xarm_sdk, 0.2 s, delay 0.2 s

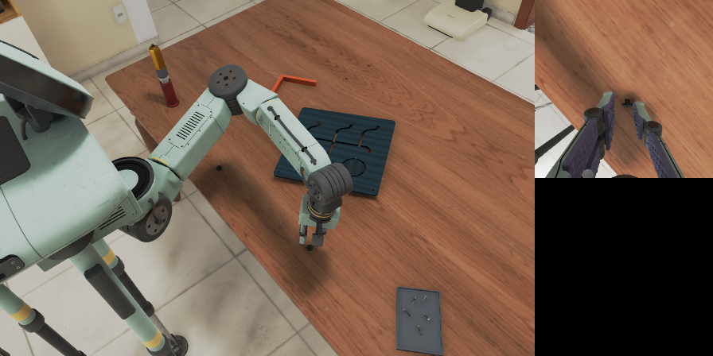R 545 -200 62, -5 23 -97, 71 -67 -20, 24. Base. Camera 178 -699 1014, 31 57 -76, 80 -58 -11
arm.set_servo_cartesian([544.8, -199.9, 62.4, -168.5, -7.6, 45.3])
arm.set_gripper_position(167)
base.move(0.0, 0.0, 0.0)

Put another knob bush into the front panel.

arm.set_servo_cartesian([534.1, -210.7, 63.0, -161.5, -36.0, 30.2])
arm.set_gripper_position(163)
base.move(-0.1, 0.2, 0.0)
